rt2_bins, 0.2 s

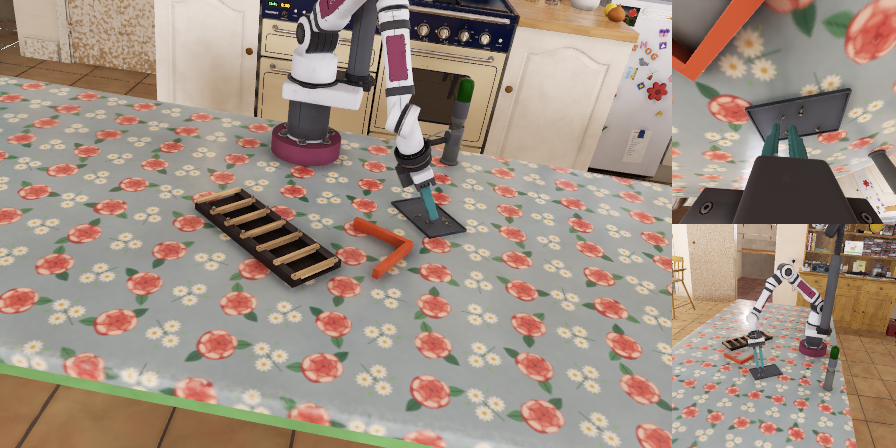R 261 309 35, -28 39 -88, -92 -36 14, 12. Camera 1395 191 644, -86 -6 -51, -13 98 12

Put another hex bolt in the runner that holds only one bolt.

0 128 125 127 160 132 122 217
